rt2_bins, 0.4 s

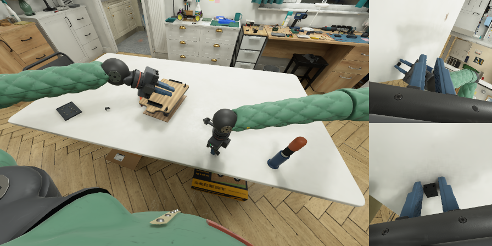R 479 -45 14, 0 -1 -100, 89 -45 0, 27. L 573 192 243, 37 -78 -51, 21 -46 86, 15. Camera 135 22 584, 63 16 -76, 24 -97 0

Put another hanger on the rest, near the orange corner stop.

0 128 128 133 128 128 128 255 128 128 128 128 128 128 220
